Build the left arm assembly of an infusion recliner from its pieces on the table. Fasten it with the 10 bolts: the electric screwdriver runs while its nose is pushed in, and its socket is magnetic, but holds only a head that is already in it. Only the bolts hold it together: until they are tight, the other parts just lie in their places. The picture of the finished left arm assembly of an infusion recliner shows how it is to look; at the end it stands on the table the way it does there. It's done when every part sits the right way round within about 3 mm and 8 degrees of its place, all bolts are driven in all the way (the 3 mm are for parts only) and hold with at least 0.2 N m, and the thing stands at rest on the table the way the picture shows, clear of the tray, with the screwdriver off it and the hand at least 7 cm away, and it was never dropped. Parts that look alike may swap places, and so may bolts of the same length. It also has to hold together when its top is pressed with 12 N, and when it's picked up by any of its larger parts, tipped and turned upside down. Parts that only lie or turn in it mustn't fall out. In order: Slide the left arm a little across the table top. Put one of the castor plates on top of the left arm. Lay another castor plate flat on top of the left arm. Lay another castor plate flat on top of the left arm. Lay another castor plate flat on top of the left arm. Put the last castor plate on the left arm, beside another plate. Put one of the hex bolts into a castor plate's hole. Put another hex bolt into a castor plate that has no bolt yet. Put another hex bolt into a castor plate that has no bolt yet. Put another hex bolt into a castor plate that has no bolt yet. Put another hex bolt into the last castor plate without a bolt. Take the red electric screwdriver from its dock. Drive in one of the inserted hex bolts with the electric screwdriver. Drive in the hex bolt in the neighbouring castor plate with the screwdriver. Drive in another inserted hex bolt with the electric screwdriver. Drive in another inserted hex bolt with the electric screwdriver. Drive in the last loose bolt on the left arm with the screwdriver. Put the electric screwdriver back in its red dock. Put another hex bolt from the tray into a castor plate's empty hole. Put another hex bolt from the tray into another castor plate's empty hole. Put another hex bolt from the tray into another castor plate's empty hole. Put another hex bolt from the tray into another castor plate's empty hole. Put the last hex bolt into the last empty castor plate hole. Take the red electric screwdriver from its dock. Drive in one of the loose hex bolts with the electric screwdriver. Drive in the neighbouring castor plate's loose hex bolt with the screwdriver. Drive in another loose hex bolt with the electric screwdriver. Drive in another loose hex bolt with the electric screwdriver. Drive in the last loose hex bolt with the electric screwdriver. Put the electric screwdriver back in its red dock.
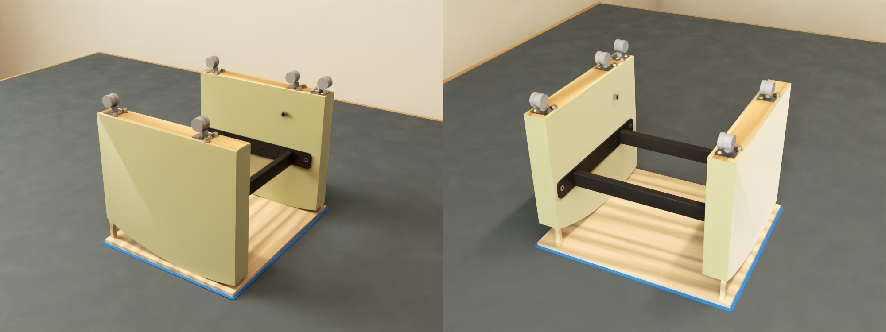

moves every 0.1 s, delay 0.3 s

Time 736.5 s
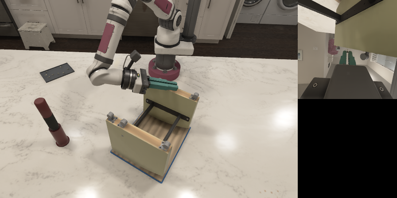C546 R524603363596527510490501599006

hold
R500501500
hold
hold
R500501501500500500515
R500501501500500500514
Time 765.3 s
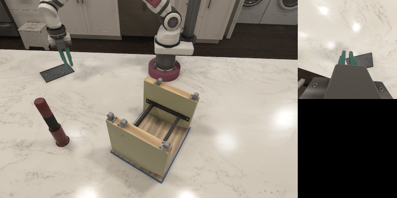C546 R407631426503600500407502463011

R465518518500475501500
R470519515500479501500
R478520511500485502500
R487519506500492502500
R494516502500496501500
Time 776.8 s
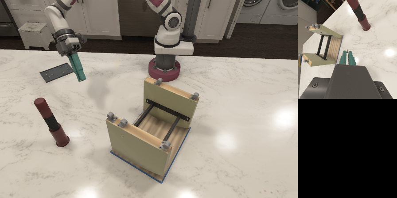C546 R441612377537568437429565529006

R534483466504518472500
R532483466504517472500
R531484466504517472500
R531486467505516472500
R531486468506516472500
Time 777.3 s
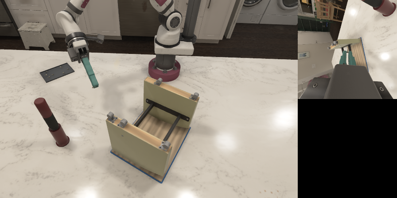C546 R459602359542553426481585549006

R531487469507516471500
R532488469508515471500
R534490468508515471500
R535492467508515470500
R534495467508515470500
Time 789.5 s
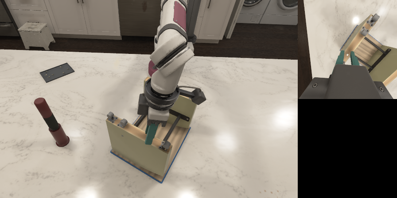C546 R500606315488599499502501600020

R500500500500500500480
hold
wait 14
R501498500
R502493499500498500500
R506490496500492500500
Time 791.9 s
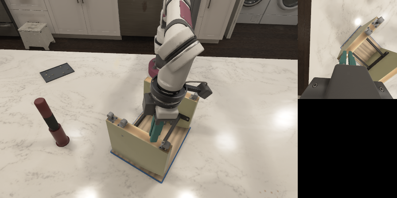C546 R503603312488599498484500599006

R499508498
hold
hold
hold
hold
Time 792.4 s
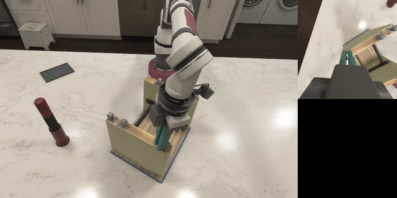C546 R506605308489599495464501593006

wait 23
R500501500
R500502499
R499502499
R499502500
hold
R500501501
R501501500
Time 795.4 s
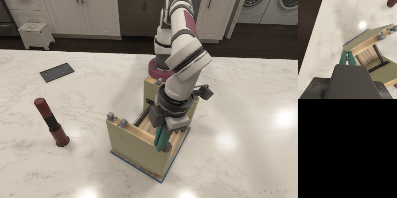C546 R506606308489599495464501593006

R501501499
hold
R500500500
R500500501
R500500502
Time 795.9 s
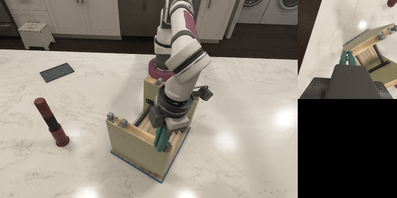C546 R506606308489599495465501593006

R499500501
hold
hold
R500501500
R500502500
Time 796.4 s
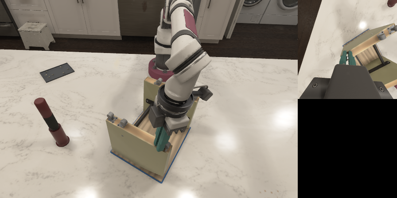C546 R506606308489599495464501593006

hold
hold
hold
hold
hold
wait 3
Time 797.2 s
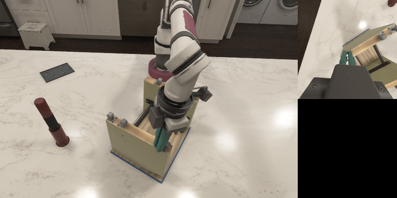C546 R506607308489599495464501593006

hold
R500501500
hold
R501501500
R501502499
hold
R500502500
hold
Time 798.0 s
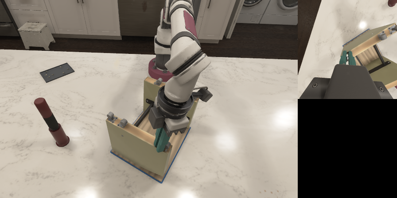C546 R506607308488599495465501593006

hold
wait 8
R500501499500500500514
R500501499500500500509
hold
hold
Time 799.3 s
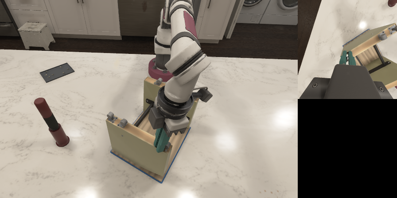C546 R506607308489599495465501593006

hold
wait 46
R500496500
R500491501
R498483503501499500500
R494475506501496500500
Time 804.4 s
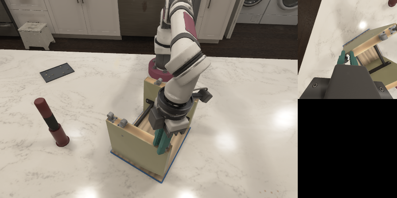C546 R506607308489599495464501593015

R487477513502492501500
R479485522503488501500
R474491529503484501500
R471494535504482502500
R469498538504481502500
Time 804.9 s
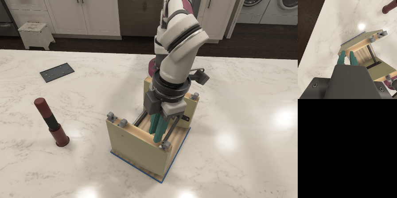C546 R502598312488599496457499590015

R467502539505480501500
R466504539505479501500
R467506538505479501503
R467508538505479501500
R464510538506479501500
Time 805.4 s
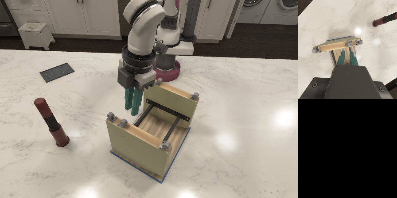C546 R486596331488599497429493570015

R463511537505479501495
R464511537505479501500
R465511538505479501500
R465510540505480501500
R465511540505480501500
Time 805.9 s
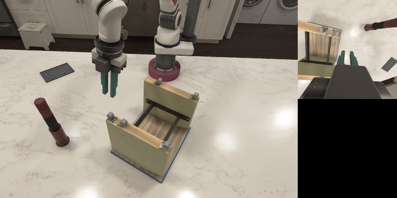C546 R468601351488599499407489536013

R465512539504480500500
R464513539504480500500
R464512539504480500500
R464512538504480500500
R466513537504480501500
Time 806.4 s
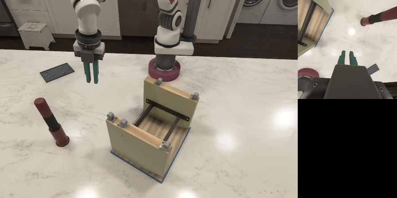C546 R450607372488599501401488499013

R467515537504480501500
R466515536504480500500
R465515536504480500500
R465514537504481501500
R466515538504481501500
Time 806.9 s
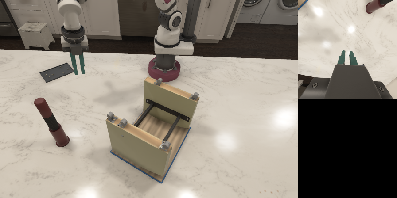C546 R432614393489599502408490462013

R466516538503481500500
R465518537503481500500
R465518536503481501500
R466519535503481501500
R467521535503482501500
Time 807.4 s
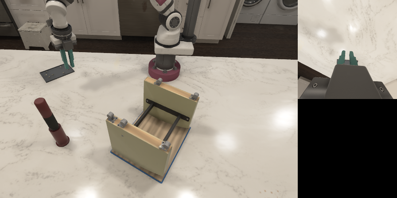C546 R414623413489599503427494432013

R468524534503482501500
R469526533503483501500
R473528529503485501500
R479529522502489501500
R487526514502493501500
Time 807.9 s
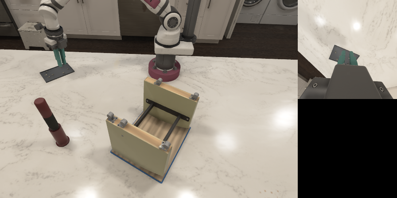C546 R397634431489599504454498411013

R494519507
R497511502
R499504501500500501500
hold
R500500500
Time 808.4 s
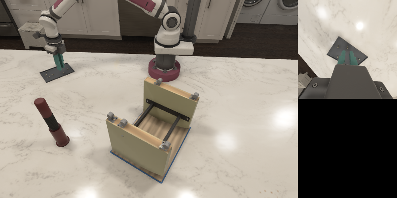C546 R390646440488599505467501406013

hold
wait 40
R500503500
R500506500
R500509501500501500500
R500510502
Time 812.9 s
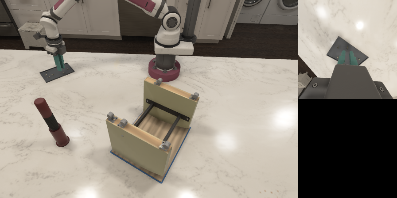C546 R390647440487599505467501406013

R501509501
R501506500
R500504500
R500503500
hold
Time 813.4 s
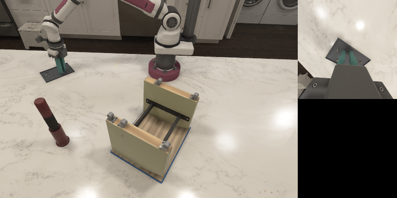C546 R390651440488599505466501406013

R500501500
R500501500
R500502500500501500487
hold
R500500500500500500500
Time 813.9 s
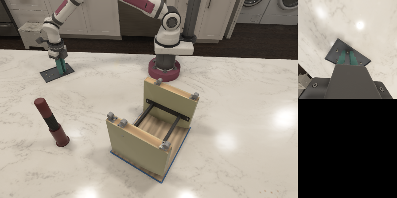C546 R390653440487599505466501406013

hold
hold
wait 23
R500497500
R500492499
R504487495498504499500
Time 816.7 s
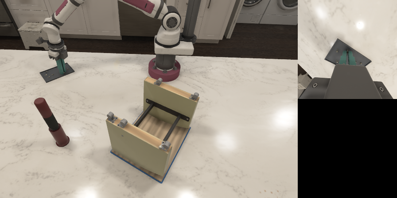C546 R390653440488599505466501406006

R510482487495510497500
R518479479492516494500
R525479472489522490500
R530480468488526488500
R532482465488528486500
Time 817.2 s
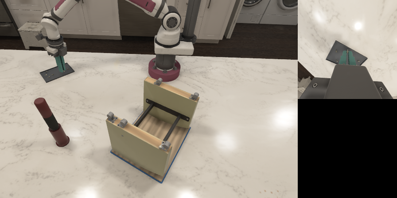C546 R393646436490599501457497410006

R533483464489528485500
R532483464490528484500
R532482465491528483500
R533482466492527482500
R534482466494526481500
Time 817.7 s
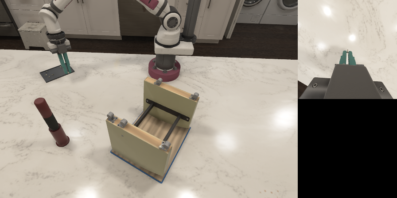C546 R409636419507598482418496442006

R533482465495526479500
R532482465495526478500
R532482464496526478500
R532483464498525477500
R532484466499524476500
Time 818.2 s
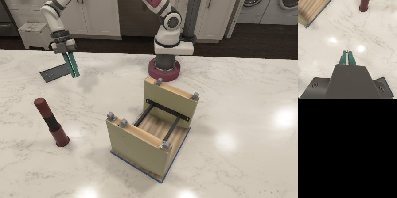C546 R425627400525590463403522488006

R532484467499523476500
R531485467500523475500
R530485466501522474500
R529485467501522474500
R529485467502521474500
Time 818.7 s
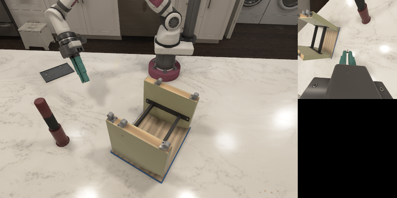C546 R442618382538575446424558528006

R529485467503520473500
R529484467504520472500
R530484467504519471500
R531484467504518471500
R530485466504517471500
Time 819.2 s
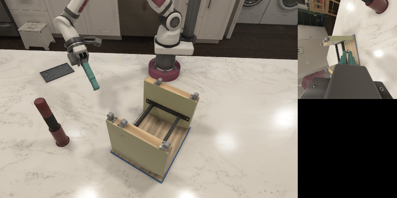C546 R457610364546558433474581552006

R529486466505517470500
R529487467505516470500
R529487468506516470500
R528489468506515470500
R527490467506514469500
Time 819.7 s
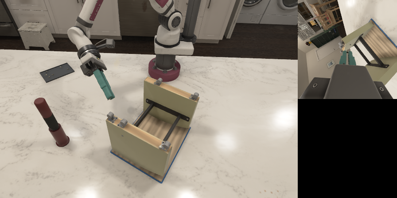C546 R473602345548539421535574558006

R528491466506514469500
R528494467505514469500
R527501468505513470500
R522508473505511473500
R516514481503507481500
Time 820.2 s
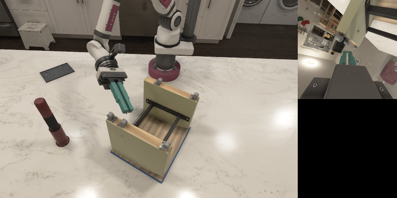C546 R487597327543522412581534548006

R510516490502504489500
R504514496501502495500
R501510499
hold
hold
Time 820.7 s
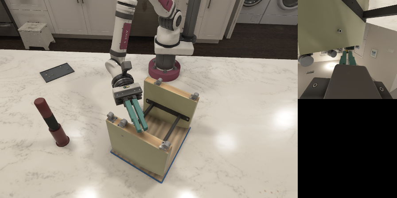C546 R496602317536513408593500537006

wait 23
R500501500
hold
R500502501
hold
R500501501
